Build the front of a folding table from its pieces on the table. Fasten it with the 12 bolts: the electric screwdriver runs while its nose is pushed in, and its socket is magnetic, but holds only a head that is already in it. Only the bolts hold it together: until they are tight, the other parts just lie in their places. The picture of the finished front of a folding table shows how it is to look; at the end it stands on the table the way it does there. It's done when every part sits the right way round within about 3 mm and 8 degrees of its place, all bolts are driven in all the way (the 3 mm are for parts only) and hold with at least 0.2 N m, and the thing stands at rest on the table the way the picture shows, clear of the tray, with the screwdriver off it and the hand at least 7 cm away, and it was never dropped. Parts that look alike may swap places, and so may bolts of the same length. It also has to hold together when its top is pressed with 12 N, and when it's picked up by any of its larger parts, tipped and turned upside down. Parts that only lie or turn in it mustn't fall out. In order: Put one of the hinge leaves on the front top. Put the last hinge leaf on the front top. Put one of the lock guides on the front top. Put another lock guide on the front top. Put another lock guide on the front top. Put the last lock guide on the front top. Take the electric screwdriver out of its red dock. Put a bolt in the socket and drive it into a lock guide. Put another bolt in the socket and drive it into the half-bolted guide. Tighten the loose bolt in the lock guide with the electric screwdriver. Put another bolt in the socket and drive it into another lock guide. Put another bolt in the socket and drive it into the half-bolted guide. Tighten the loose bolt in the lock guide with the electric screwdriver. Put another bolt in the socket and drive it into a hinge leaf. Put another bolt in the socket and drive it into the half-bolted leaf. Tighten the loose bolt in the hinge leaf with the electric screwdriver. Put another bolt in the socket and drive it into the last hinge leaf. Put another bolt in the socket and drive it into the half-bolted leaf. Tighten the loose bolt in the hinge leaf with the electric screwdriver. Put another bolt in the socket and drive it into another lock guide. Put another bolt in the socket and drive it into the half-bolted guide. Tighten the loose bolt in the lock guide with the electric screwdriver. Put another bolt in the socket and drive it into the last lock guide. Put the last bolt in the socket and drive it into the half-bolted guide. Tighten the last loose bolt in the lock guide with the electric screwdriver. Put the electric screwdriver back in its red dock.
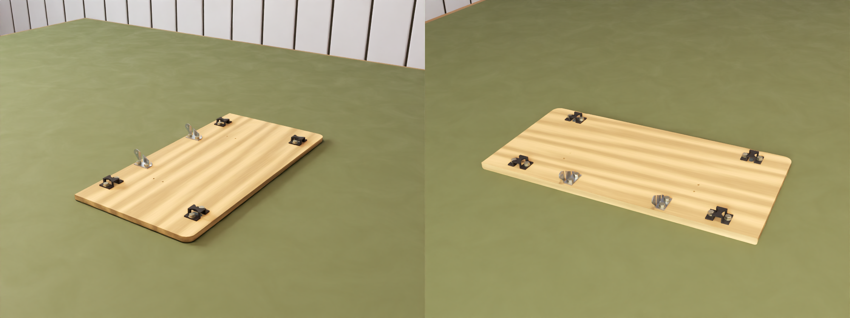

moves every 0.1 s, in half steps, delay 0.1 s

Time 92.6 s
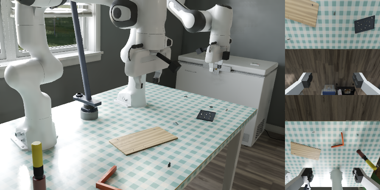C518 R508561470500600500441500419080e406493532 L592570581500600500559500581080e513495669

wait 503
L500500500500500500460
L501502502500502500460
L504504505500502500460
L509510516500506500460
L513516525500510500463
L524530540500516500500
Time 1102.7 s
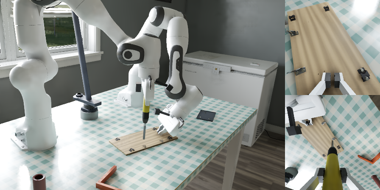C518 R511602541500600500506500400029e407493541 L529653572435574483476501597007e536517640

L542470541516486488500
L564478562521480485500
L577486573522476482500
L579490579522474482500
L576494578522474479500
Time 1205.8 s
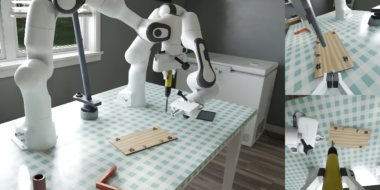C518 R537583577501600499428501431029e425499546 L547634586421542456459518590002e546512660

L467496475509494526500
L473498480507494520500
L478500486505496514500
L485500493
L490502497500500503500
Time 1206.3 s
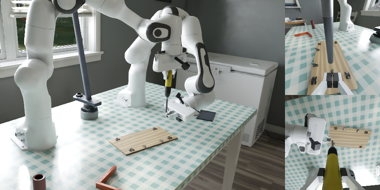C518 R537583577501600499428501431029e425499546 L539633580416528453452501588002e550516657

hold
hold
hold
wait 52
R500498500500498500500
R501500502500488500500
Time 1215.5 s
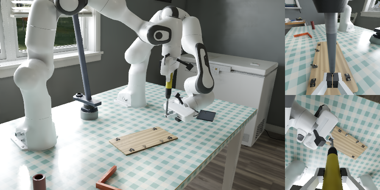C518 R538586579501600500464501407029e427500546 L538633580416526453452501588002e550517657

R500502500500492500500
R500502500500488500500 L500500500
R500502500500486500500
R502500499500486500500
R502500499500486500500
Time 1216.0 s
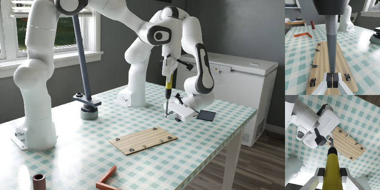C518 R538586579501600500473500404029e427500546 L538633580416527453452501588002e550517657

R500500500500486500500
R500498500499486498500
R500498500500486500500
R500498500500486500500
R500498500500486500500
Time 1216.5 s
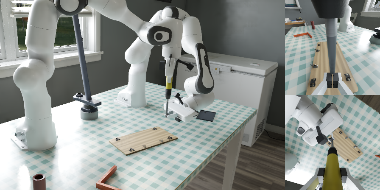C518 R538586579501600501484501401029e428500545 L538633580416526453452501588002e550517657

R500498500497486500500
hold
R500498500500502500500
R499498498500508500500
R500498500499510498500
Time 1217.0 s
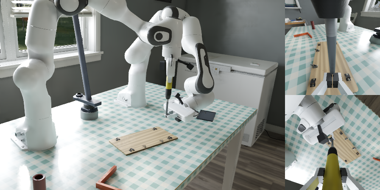C518 R538586579501600501491501400029e428500545 L538633580416526453452501588002e550517657

R500498500497508500500
hold
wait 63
L500500500500500500514
L500500500500500500510
hold
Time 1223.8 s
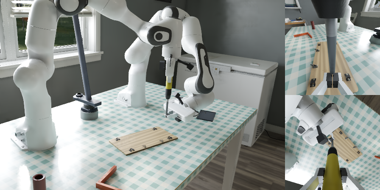C518 R538586579501600500487501401029e428500545 L538633579416526453452501587002e550517657

hold
R498496501 L501502502
R497496500 L505502504
R492494496 L511504505
R485494493 L517506507502498496500
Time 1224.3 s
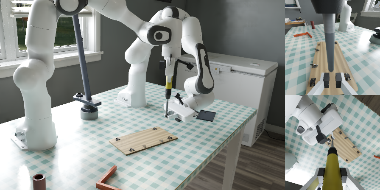C518 R538586579501600499487500401029e427500545 L538633580416526453452501588012e550517657

R473494487503504500500 L510514503506498491500
R453498479501510502500 L492524489512498482500
R433506469500516500500 L470534472516498474497
R416512462500520500500 L454536464518496470505
R407518456500524500500 L448534461520494466500
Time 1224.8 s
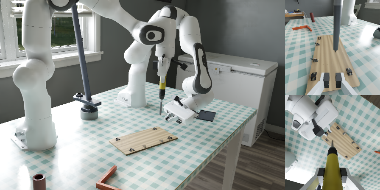C518 R528586574501600500480501402029e418496545 L538638578420539454450500587012e548516655

R404522458498524501500 L446532462522492465500
R403522461498524501500 L451532466520494466500
R406524462500524503500 L457532472518494470500
R406524462500524503500 L468528476514496475500
R406530464500524503500 L478526484510496480500
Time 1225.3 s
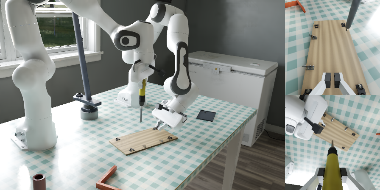C518 R503592563502600500459501409029e395492545 L526647569437567460445499584007e537514645

R412532467498522501500 L489522491506498488500
R427532474498518501500 L495516496503498493500
R447528481498514501500 L500510500
R469524491500510503500
R485518496 L500502500
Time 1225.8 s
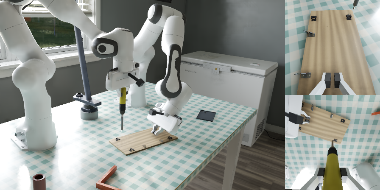C518 R483601555502600500443501418029e377493546 L523652566445574462444500583007e535516641

R496510498500502500500
hold
hold
L500500500
R501500502
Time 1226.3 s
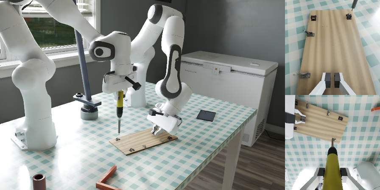C518 R481604555501600499441500420029e378493546 L523652566445575462444500583007e535516641

hold
hold
hold
hold
hold
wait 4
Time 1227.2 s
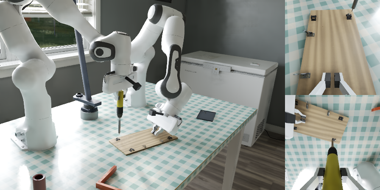C518 R481604555501600499441500419029e378493546 L523652566445574462444500583007e535516641

hold
hold
hold
hold
hold
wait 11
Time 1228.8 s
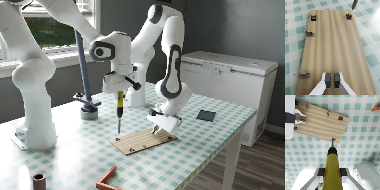C518 R481604555501600499441500419029e378493546 L523652566445574462444500583007e535516641

hold
hold
hold
hold
hold
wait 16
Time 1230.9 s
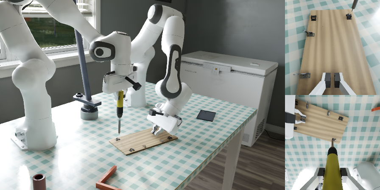C518 R481604555501600499441500419029e378493546 L523652566445574462444500583007e535516641

hold
hold
hold
hold
hold
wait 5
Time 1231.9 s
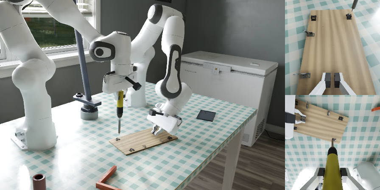C518 R481604555501600499441500419029e378493546 L523652566445574462444500583007e535516641

hold
hold
hold
hold
hold
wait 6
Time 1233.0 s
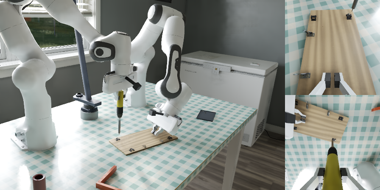C518 R481604555501600499441500419029e378493546 L523652566445574462444500583007e535516641

hold
hold
hold
hold
hold
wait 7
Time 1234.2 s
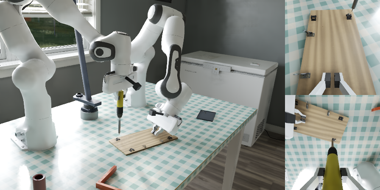C518 R481604555501600499441500419029e378493546 L523652566445574462444500583007e535516641

hold
hold
hold
hold
hold
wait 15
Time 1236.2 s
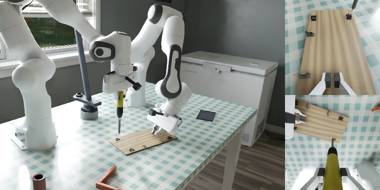C518 R481604555501600499441500419029e378493546 L523652566445574462444500583007e535516641

hold
hold
hold
hold
hold
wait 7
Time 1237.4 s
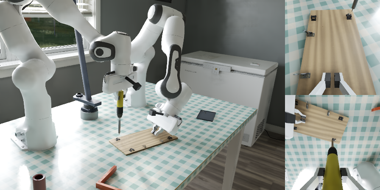C518 R481604555501600499441500419029e378493546 L523652566445574462444500583007e535516641

hold
hold
hold
hold
hold
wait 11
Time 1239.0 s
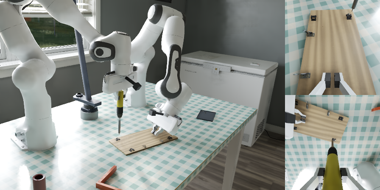C518 R481604555501600499441500419029e378493546 L523652566445574462444500583007e535516641

hold
hold
hold
hold
hold
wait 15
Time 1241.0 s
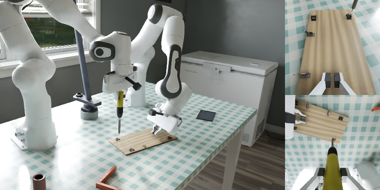C518 R481604555501600499441500419029e378493546 L523652566445574462444500583007e535516641

hold
hold
hold
hold
hold
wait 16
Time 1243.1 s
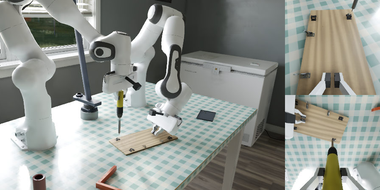C518 R481604555501600499441500419029e378493546 L523652566445574462444500583007e535516641

hold
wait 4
R500504500e507498490
R502516499e519496479
R500528497e530494476
R502526499
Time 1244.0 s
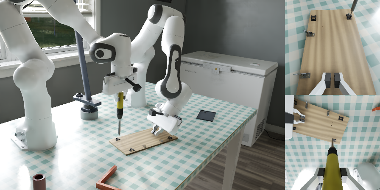C518 R481606555501600499441500419029e380493544 L523652566445575462444500583007e535516641

hold
hold
R500498500
hold
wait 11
R499498498500500497500
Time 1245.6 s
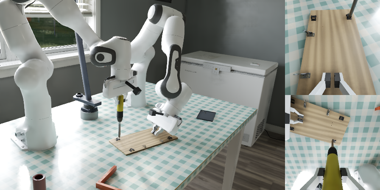C518 R481609555501600499441500419029e383492543 L523652566445574462444500583007e535516641

R496498498
hold
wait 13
R500500500
R500504500
R500508500
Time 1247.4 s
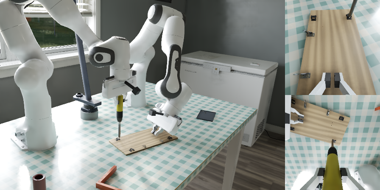C518 R481609554502600500441501419029e382493543 L523652566445574462444500583007e535516641

hold
hold
hold
hold
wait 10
R500500500
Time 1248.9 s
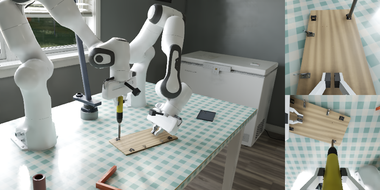C518 R481610554502600500441501419029e383492543 L523652566445574462444500583007e535516641

R500502500
R500504500
hold
hold
hold
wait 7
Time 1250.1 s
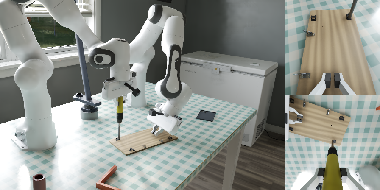C518 R481611554502600500441501419029e384492543 L523652566445574462444500583007e535516641

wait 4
L500504500
L500506500
L500506500
L500506500
L500506500
L500508500
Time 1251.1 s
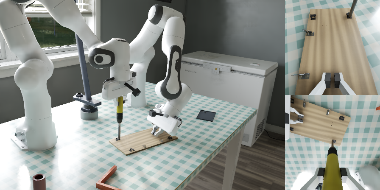C518 R481611554502600500441501419029e384492543 L523653566445574462444501583007e536516640

hold
L500506500
L500504500
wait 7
R500504500 L500506500
R500508500 L500508500
R500512500 L500510500
hold
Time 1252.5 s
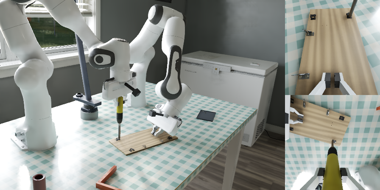C518 R481611554502600500441501419029e384492543 L523653566445574462444501583007e536517640

R500510500
hold
hold
hold
hold
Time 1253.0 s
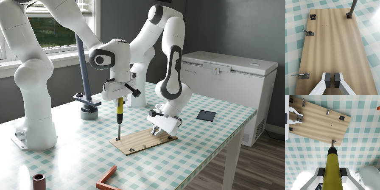C518 R481612554502600500441501419029e385492543 L523653566445574462444501583007e536517640

hold
R499510498
hold
hold
R498508501
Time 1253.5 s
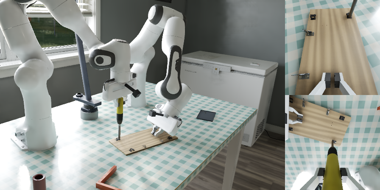C518 R481612554502600500441501419029e385492543 L523653566445574462444501583007e536517640

hold
hold
R499508498
hold
hold
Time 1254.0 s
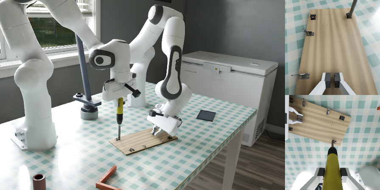C518 R481612554502600500441501419029e385492543 L523653566445574462444501583007e536517640

hold
R500510500
hold
L500512500
L500510500
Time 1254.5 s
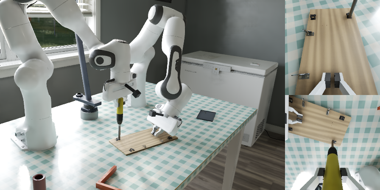C518 R481612554502600500441501419029e386492543 L523653566445574462444501583007e536517640

hold
hold
hold
R497510500
hold
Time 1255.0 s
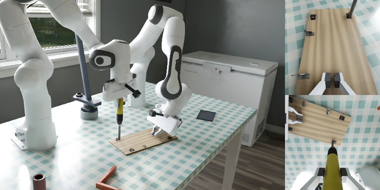C518 R481612554502600500441501419029e386492543 L523653566445574462444501583007e536517640

L500512500
hold
L500510500
R500510500
hold
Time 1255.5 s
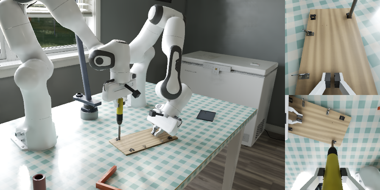C518 R481612554502600500441501419029e386492543 L523653566445574462444501583007e536517640

hold
hold
hold
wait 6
Re502502533 Le496504491
hold
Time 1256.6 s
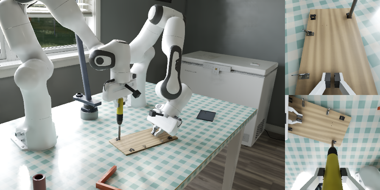C518 R481612554502600500441501419029e386492543 L523653566445574462444500583007e536517640

hold
R497510500
hold
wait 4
R497508500
R497498500 L500512500
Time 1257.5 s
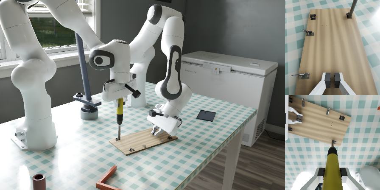C518 R481612554502600500441501419029e385492547 L523653566445574462444500583007e535516640

R498490501
R500486500
R502484499
R500480497
R499484498
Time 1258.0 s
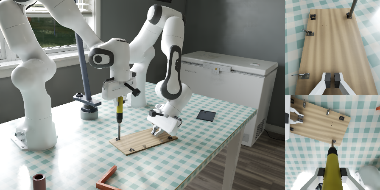C518 R481610554502600500441501419029e382493547 L523653566445574462444500583007e535516640

R495490496
R491494494500500503500
R489498491
R491500491
R494502495
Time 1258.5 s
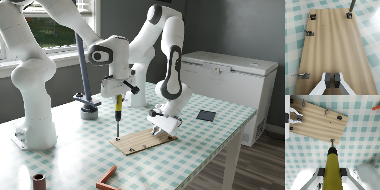C518 R479608553501600499441500419029e379493547 L523653566445574462444500583007e535516640

R496502498
hold
hold
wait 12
R497502500
R497504500499500498500
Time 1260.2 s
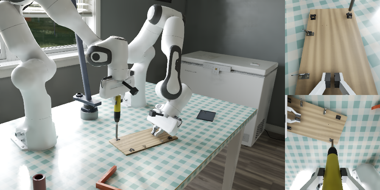C518 R478608552501600499441500419029e378493547 L523653566445574462444500583007e535516640

R498504501
R498502501
hold
hold
hold
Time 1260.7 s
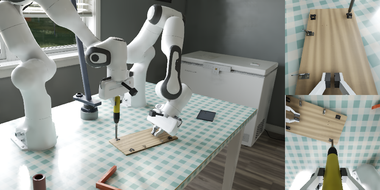C518 R477610552502600499441500420029e378493547 L523653566445574462444500583007e535516640

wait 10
R500504500
R500510500
R500516500
R500516500
hold
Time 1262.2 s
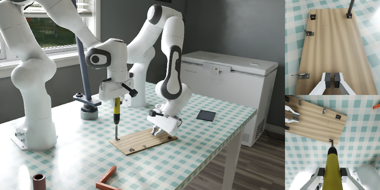C518 R478611552502600499441500419029e380493547 L523653566445574462444501583007e535516640

hold
hold
hold
hold
hold
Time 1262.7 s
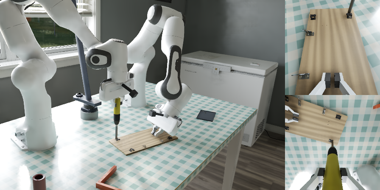C518 R478612552502600499441500419029e381493547 L523653566445574462444501583007e535516640

hold
hold
hold
R500508500
hold
